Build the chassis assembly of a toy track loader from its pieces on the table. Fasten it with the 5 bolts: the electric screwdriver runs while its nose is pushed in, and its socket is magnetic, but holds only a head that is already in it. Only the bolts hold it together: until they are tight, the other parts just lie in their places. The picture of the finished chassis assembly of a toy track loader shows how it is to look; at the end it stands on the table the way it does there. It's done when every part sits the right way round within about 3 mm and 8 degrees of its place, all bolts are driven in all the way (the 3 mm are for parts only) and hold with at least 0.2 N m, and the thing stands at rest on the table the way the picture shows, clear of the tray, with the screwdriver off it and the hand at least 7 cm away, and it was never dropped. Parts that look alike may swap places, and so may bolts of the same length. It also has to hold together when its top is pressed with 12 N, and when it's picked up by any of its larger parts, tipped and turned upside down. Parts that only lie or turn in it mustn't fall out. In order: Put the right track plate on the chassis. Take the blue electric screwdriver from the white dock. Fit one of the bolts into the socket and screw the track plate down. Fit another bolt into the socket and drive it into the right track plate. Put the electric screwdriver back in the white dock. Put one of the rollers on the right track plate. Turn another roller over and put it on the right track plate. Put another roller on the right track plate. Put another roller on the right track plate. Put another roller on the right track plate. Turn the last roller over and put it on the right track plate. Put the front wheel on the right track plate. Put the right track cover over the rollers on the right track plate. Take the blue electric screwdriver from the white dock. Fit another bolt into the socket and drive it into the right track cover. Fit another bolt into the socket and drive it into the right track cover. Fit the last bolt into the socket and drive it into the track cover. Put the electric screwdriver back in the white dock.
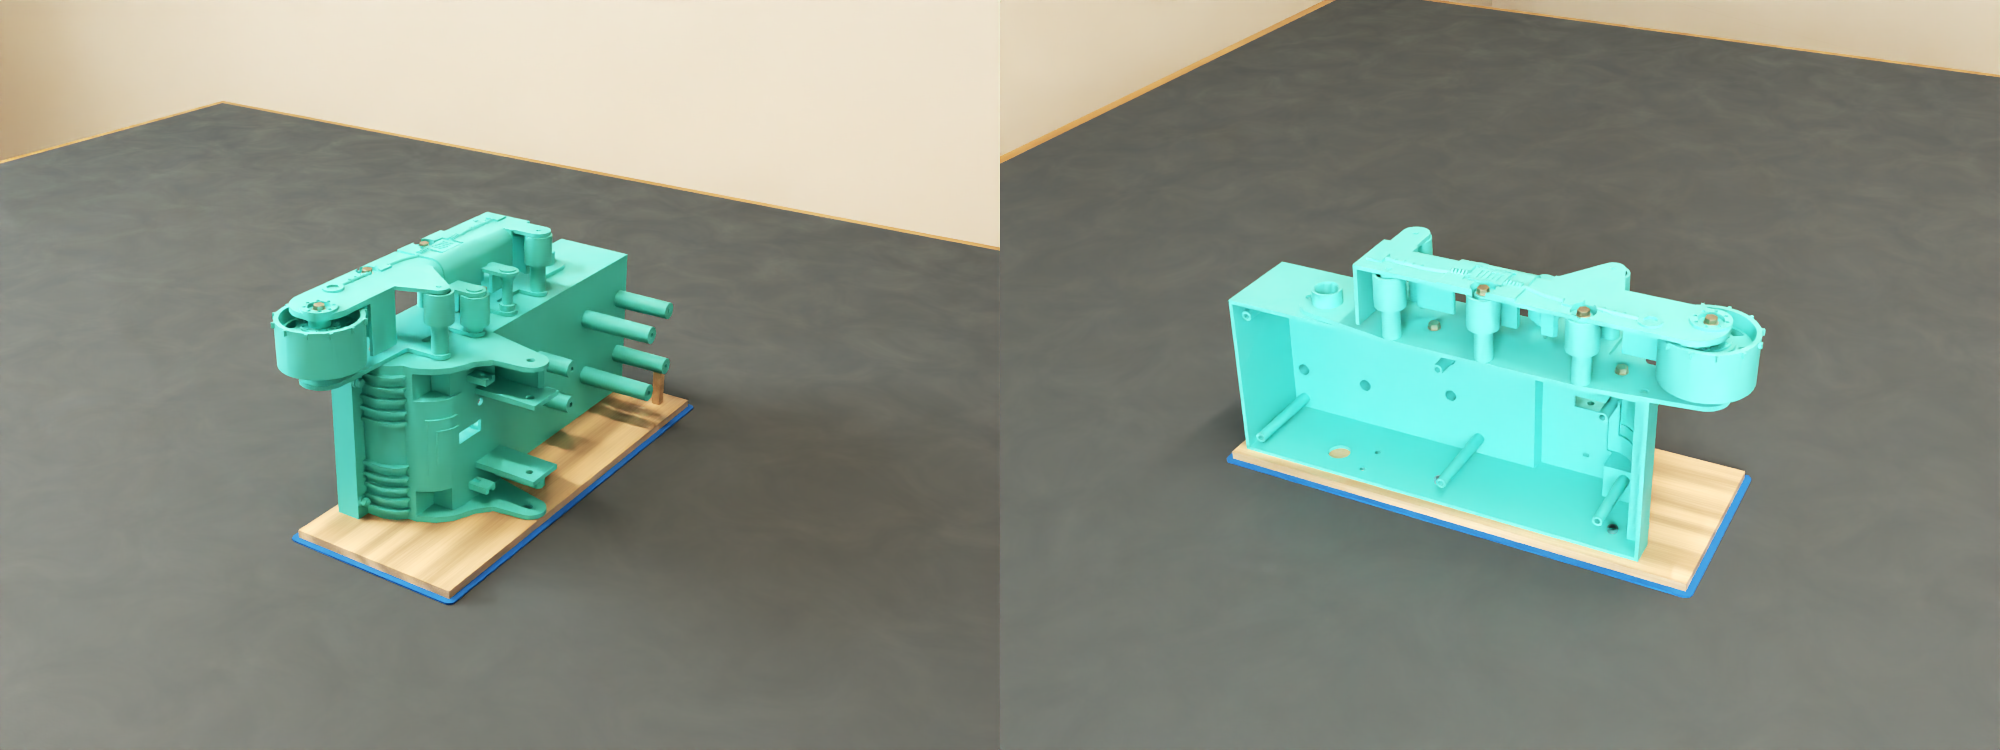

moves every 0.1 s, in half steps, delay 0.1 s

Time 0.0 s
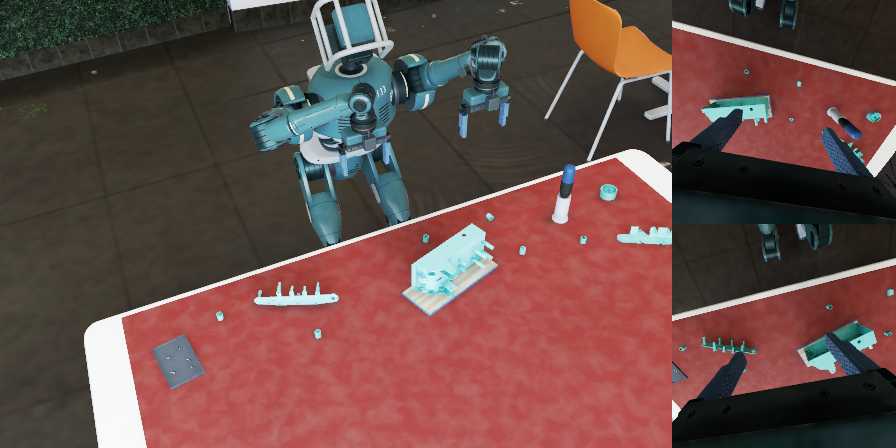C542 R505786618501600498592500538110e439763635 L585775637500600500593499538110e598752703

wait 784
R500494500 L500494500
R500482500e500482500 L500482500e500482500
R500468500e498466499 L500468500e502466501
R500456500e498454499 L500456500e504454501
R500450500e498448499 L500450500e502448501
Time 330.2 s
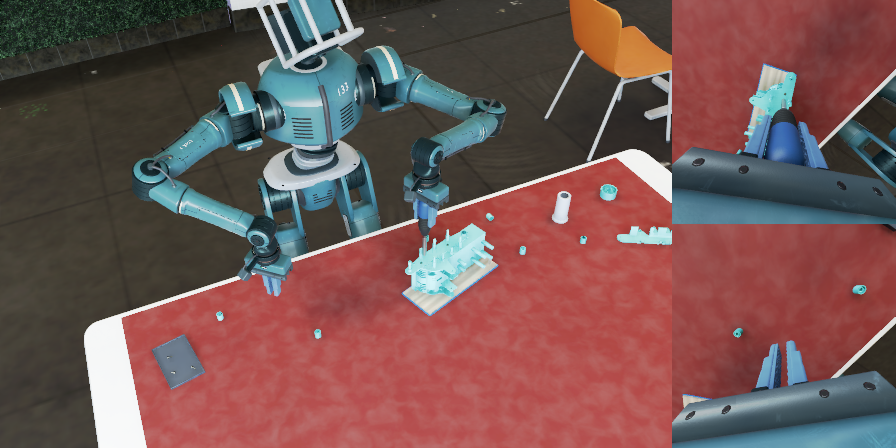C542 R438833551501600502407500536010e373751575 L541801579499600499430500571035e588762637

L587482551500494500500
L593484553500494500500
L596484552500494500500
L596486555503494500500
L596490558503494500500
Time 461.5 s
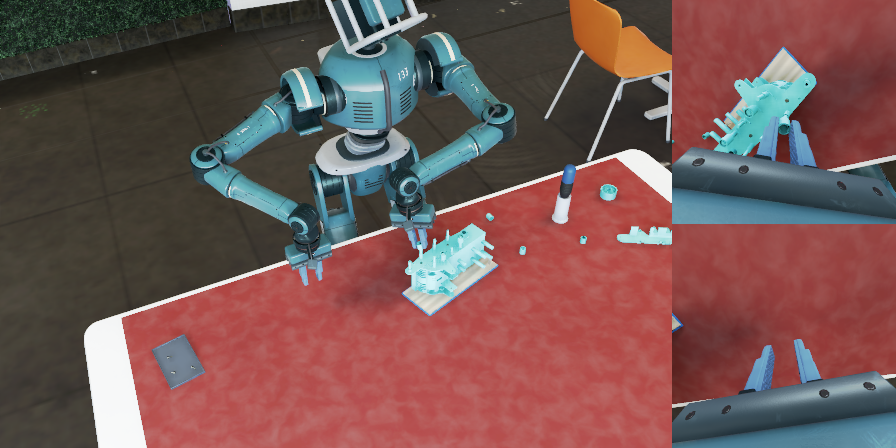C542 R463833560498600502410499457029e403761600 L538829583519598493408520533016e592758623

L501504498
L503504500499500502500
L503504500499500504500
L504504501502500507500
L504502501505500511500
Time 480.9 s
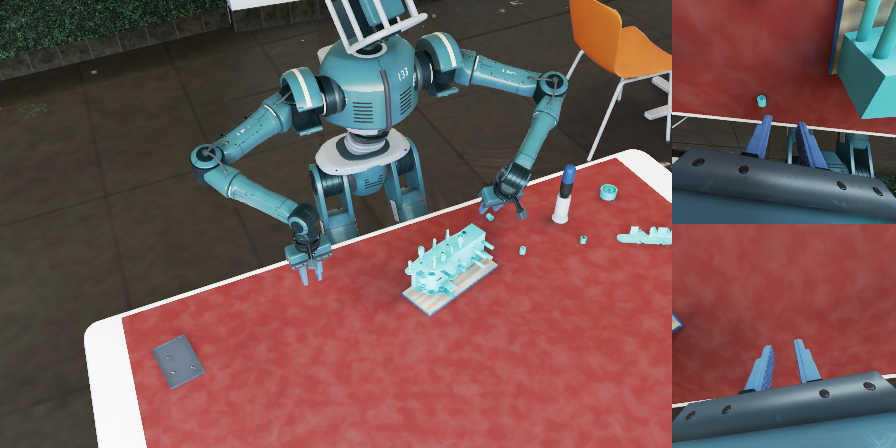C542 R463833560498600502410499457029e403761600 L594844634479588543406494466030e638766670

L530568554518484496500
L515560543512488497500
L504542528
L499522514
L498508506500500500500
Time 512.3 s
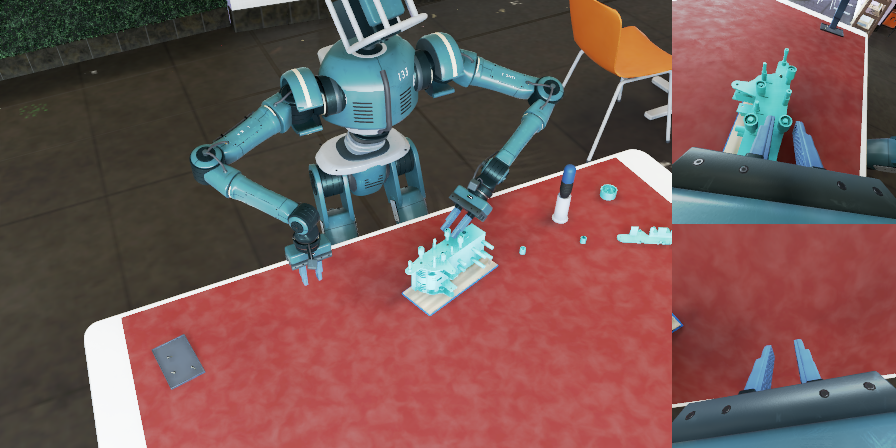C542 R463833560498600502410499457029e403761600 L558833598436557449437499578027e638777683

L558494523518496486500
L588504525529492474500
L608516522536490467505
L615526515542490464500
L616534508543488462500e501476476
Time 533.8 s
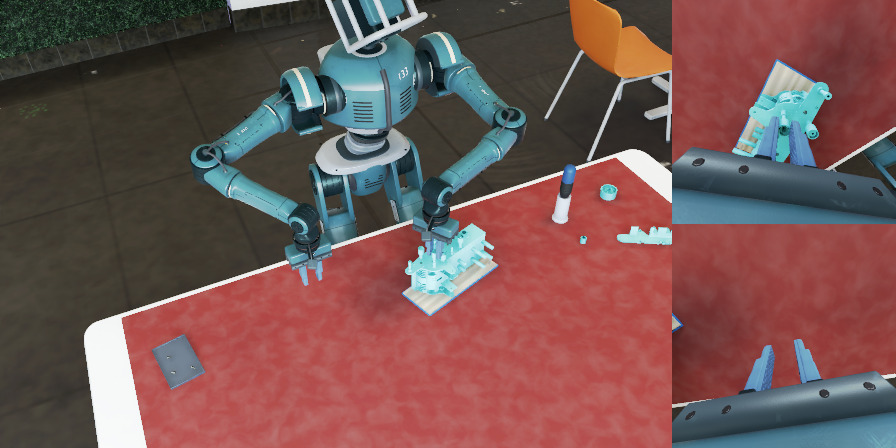C542 R463833560498600502410499457029e403761600 L547829574500600500418500557016e600765627

L500508500
L500510500
L502510501
L502510501
L502510501
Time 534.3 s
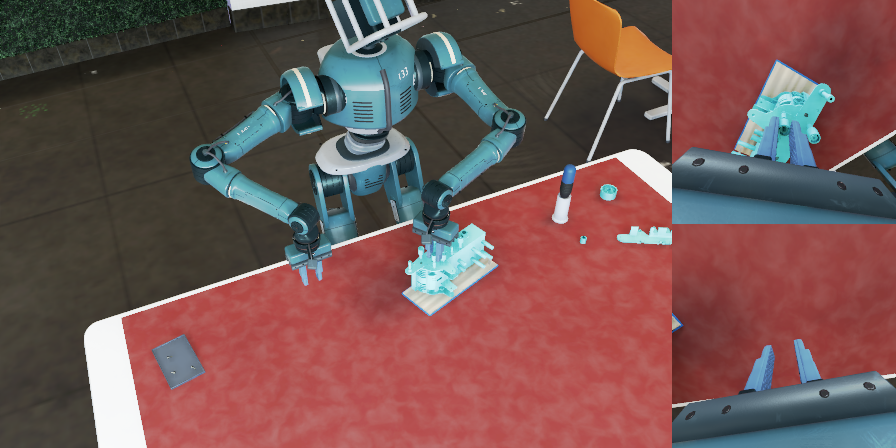C542 R463833560498600502410499457029e403761600 L547832574499600500418500557016e600766627

L502510501
L502510501
L503508500
L503506500
hold
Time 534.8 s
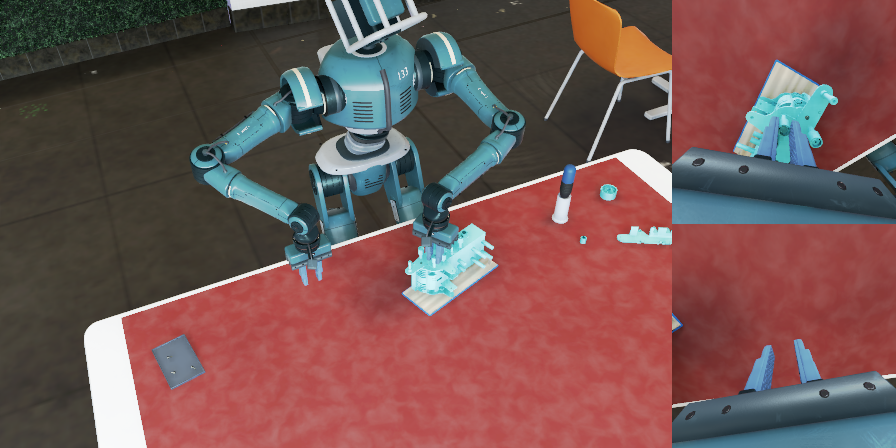C542 R463833560498600502410499457029e403761600 L547834574499600499418500557016e599767627

hold
hold
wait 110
L502502501501500498515
L502502501501500498511
hold
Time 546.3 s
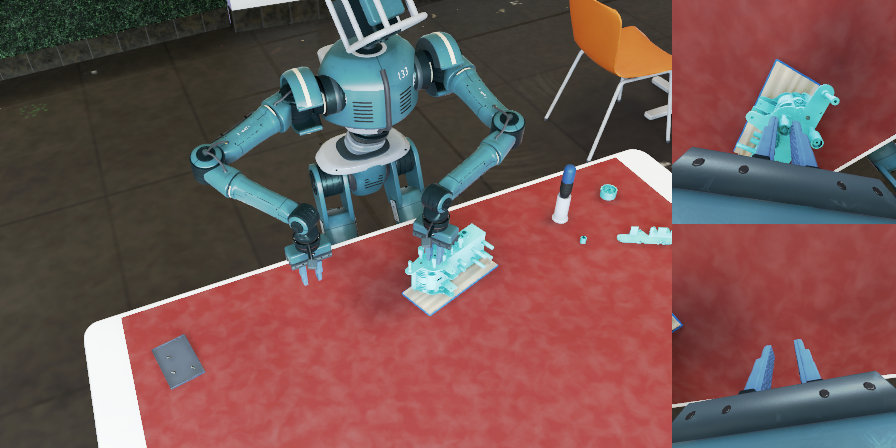C542 R463833560498600502410499457029e403761600 L547834574500600500418500557027e599767627

hold
hold
L498494499
L498486499
L503474500
L509466501
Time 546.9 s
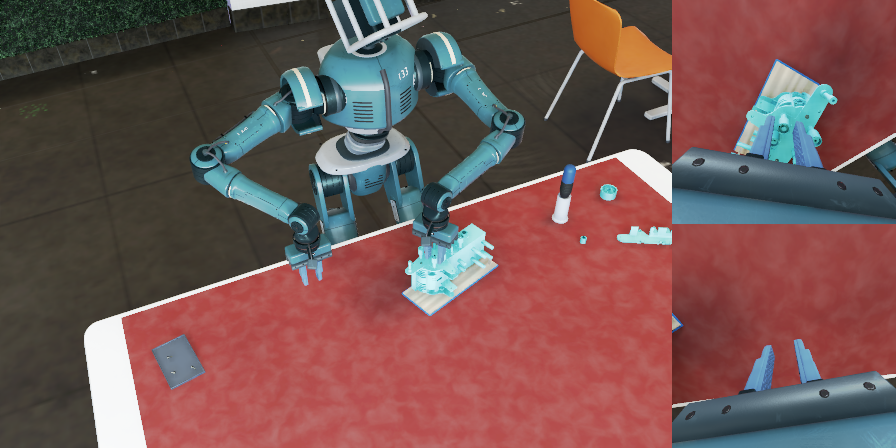C542 R463833560498600502410499457029e403761600 L547831574500600500418500557027e599766627

L524464508501500498500
L543468516
L569478524505500496500
L590490529506500495500e558482535
L601500532509500494500
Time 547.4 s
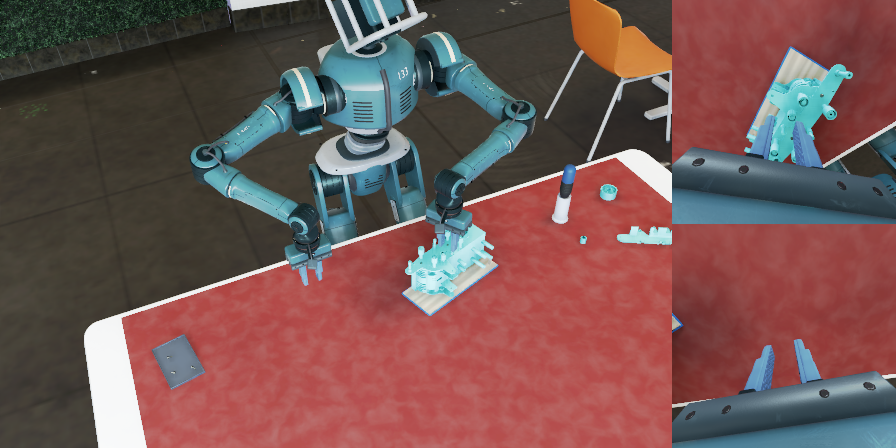C542 R463833560498600502410499457029e403761600 L558825578502600502418501557027e607762630

L604504534508502496504
L604512534508502496500
L604516531508500493497
L602520533508500493500
L603522536508500493500
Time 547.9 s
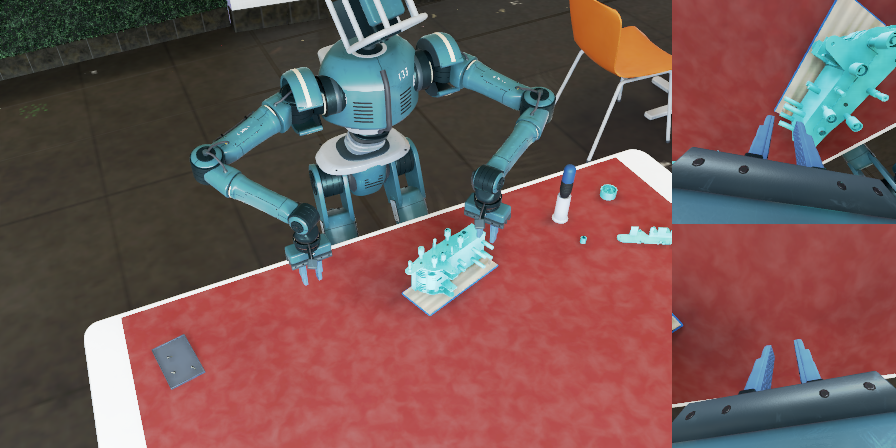C542 R463833560498600502410500457029e403761600 L588828587507599509418501558028e624760645

L606524538508502493500
L607524536509502494500
L606524535508500496500
L601528534506500495504
L600532533508500493500
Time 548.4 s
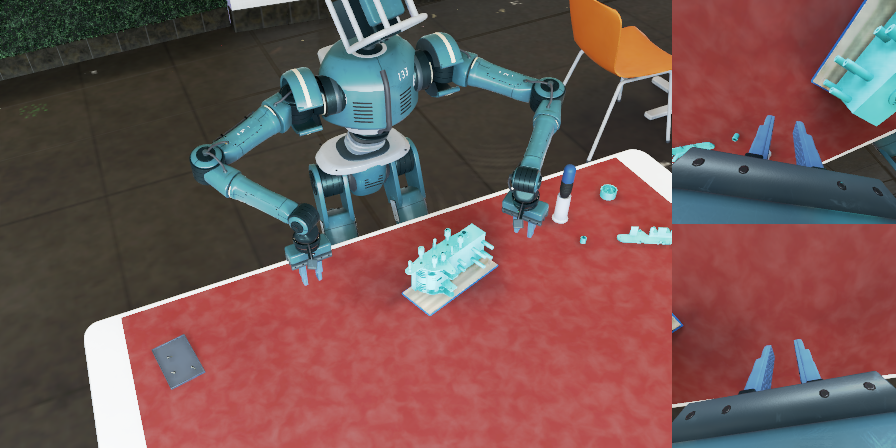C542 R463833560498600502410499457029e403761600 L616834597512598516419500558029e632761657

L600534533508500493500
L596536531506502495497
L595538532506502495500e509504519
L594540534508500493500
L594540534508500493500
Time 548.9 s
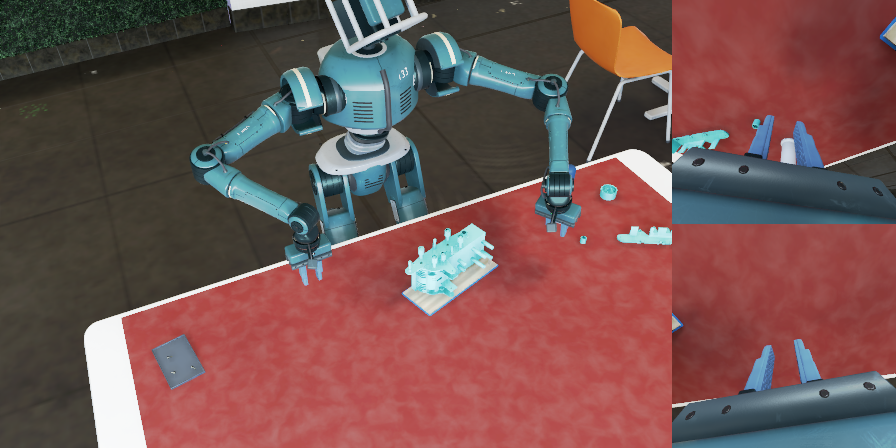C542 R463833560498600502410499457029e403761600 L639843605516596522419500559029e635763662

L588546535506502495500
L580546533505502496500
L560544529504500495500
L542540521502500497500
L522530514
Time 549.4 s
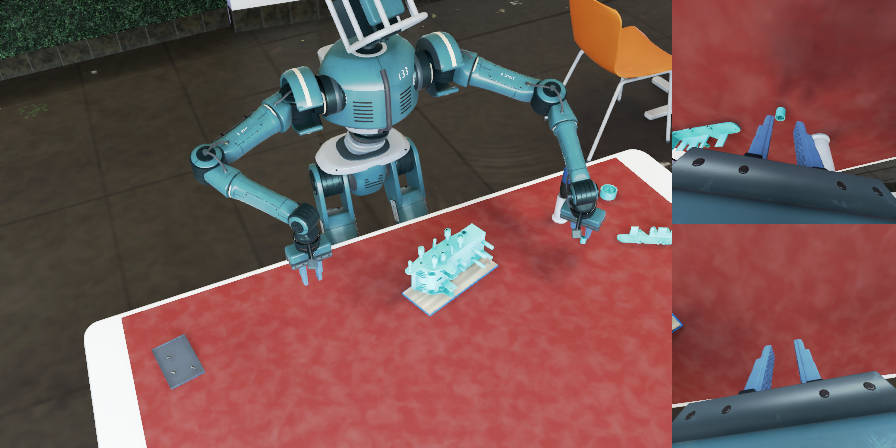C542 R463833560498600502410499457029e403761600 L659855614520594527419500559029e635768664

L510518507
L502508504
hold
hold
hold
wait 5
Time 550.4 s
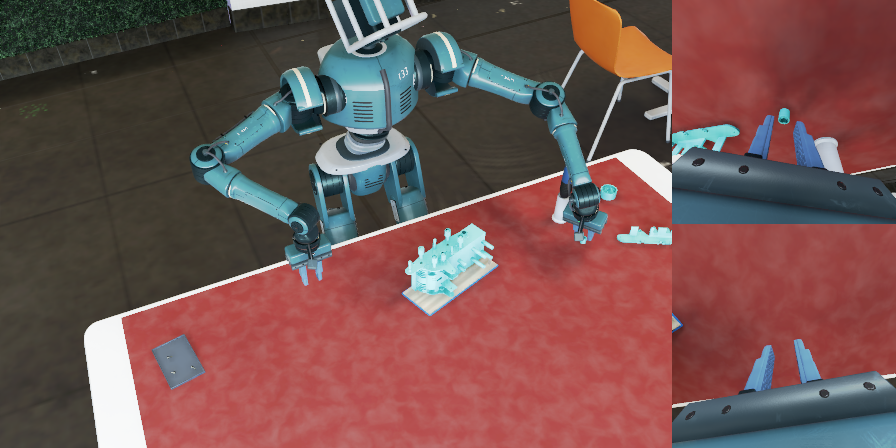C542 R463833560498600502410499457029e403761600 L661858615521594527420500559029e634770664

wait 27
L500502500
L500506500
L502514501
L502518504
L504518505
L504516505
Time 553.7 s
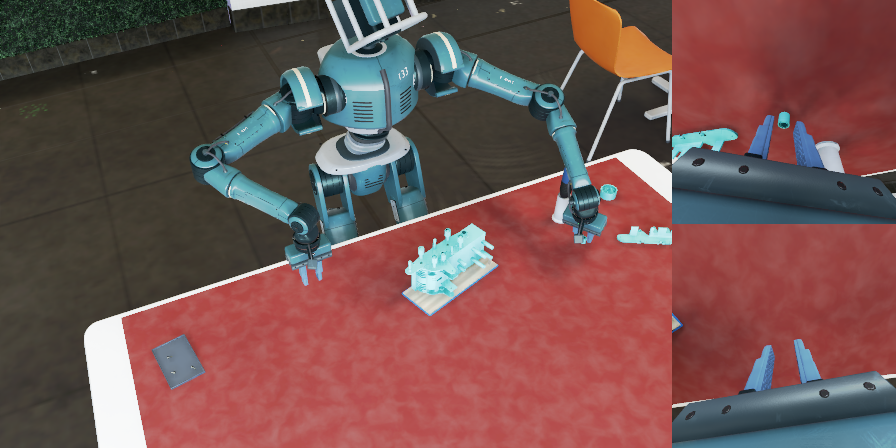C542 R463833560498600502410499457029e403761600 L662861616521594527420500559029e634772664

L502512504
hold
L500502500
L500502500500500500471
hold
hold
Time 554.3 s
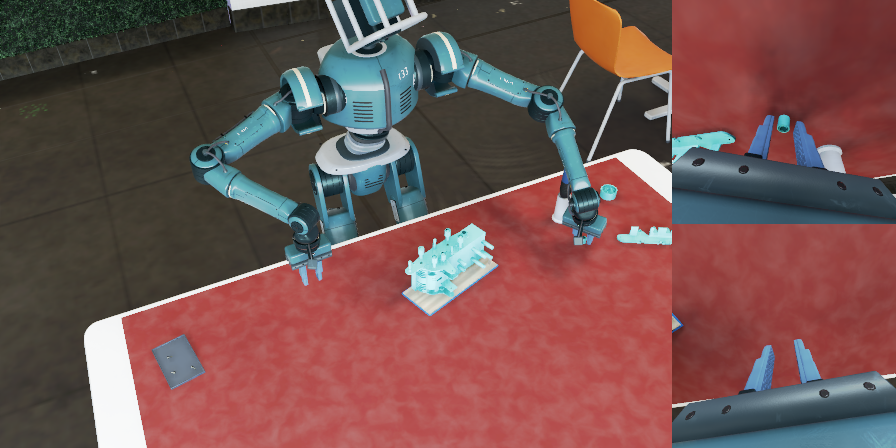C542 R463833560498600502410499457029e403761600 L662863616521594527420500559028e633773663

hold
hold
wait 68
R502498501500498500500 L500498500
R511494505500494497500 L500492500
R525488513503488492500 L494482501499500502500
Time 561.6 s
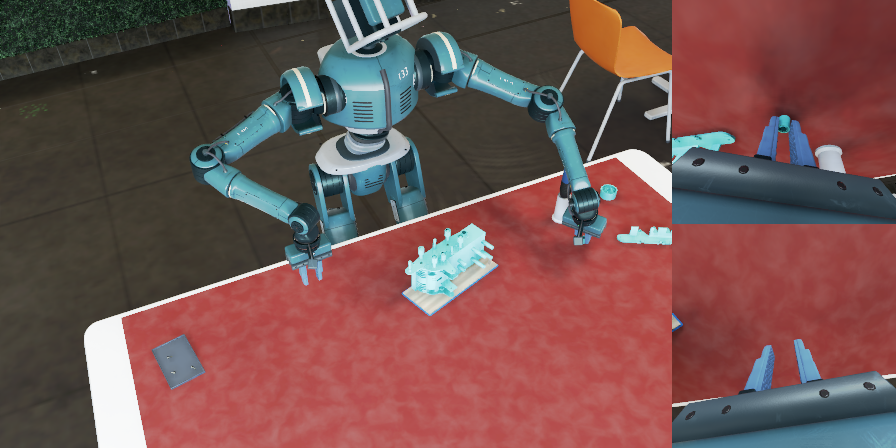C542 R464833560499600502410500455029e403761600 L662862616521594527420500560016e634772664

R548480525506480485500 L481468499497500510500
R568472535509472477500 L464456496493500522500
R585466543510464473500 L438446494489500539500
R591462545511460468500 L415442495484500553500
R595460547509460467500 L398442494481500560500
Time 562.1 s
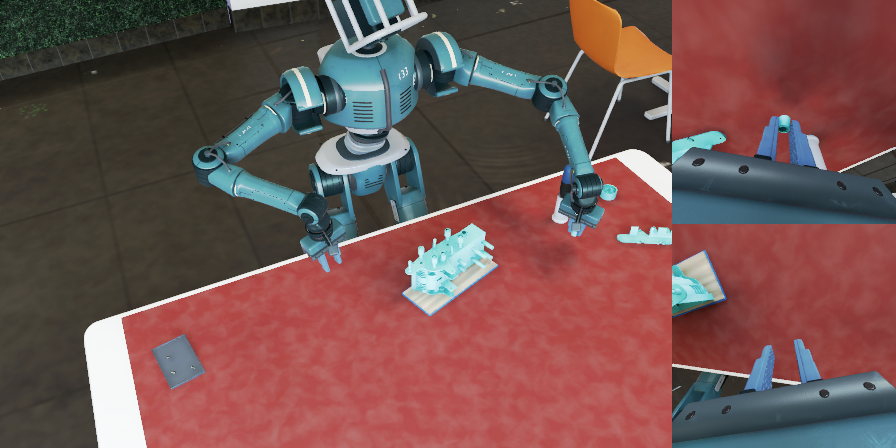C542 R480826568515598510425518437029e405761598 L652852615501598521421488560016e637768669

R593460546506462465500 L388446495480500565500
R596460545504462464500 L383448494477500565500
R596458545503462462500 L382450493474500566500
R597456544500462460500 L379450493472498566500
R596458545498464459500 L379452493472498566500e504512538
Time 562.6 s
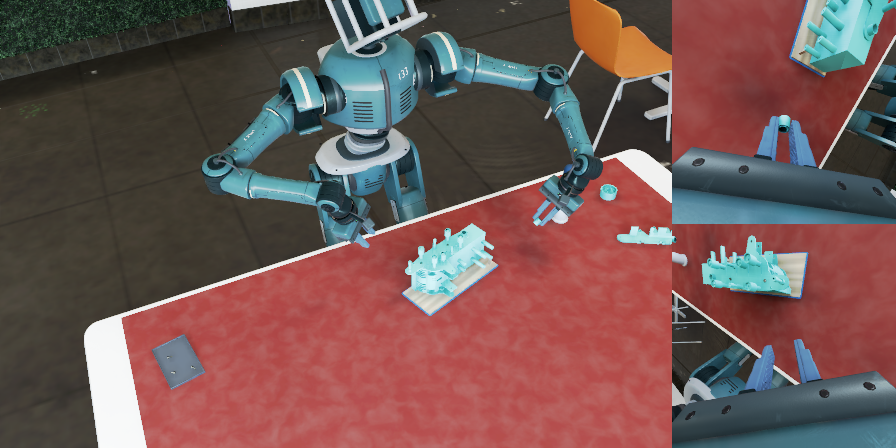C542 R506816580539589524461540417029e412764593 L621838613448585501437460566016e641767682

R595462547496468458500e535518479 L382454493470496565500
R595466550494468458500 L383454491468496564500
R596470548492470457500 L384454492467494562500
R596480548492472457500 L383456494467492562500
R591486545491476461500 L384456492467490562500
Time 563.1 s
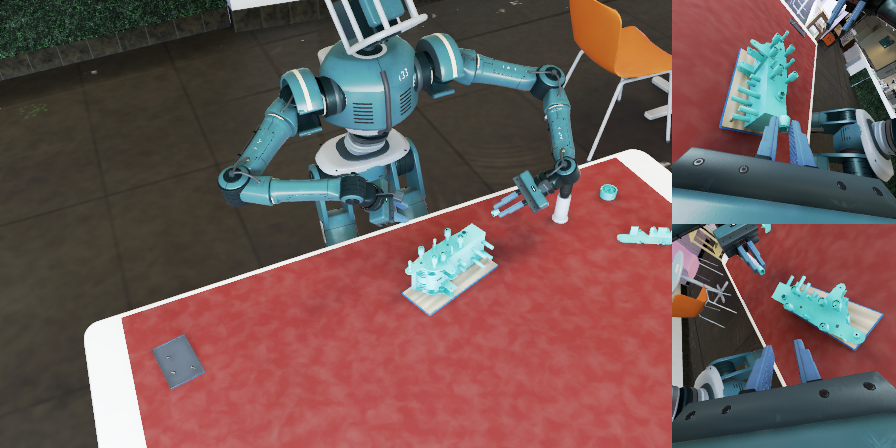C542 R533806592561571535504542409029e422770588 L590825611411541481460451578016e641772691

R583492543492482467500 L388456487466488560500
R567500534495488476500 L390454484466486557500
R548508525498492486500 L397454484469486552500
R528510516 L412460485475490544500e466562485
R514508508500500497500 L432470488482492531500
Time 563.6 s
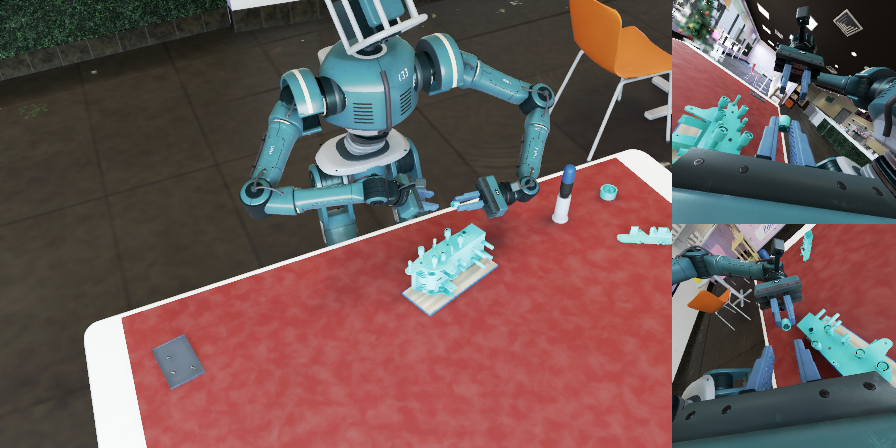C542 R551806602570558541525534409029e436780584 L559811607407482467476460589016e633791691

L457480491491496516500
L479490495498498506500
L492496497
hold
hold
